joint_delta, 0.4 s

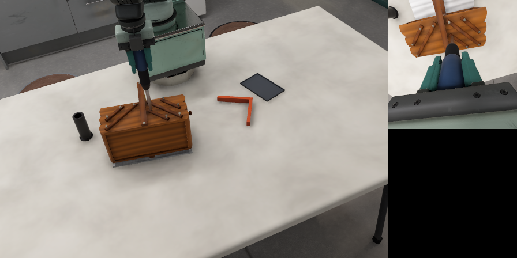R joints 14 15 -10 114 3 51 -12, 377 -183 329, 1 0 -100, 22 98 0, 34. Camera 1240 -337 920, -67 22 -70, 39 92 -8

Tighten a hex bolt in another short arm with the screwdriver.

R499501500507498488502467
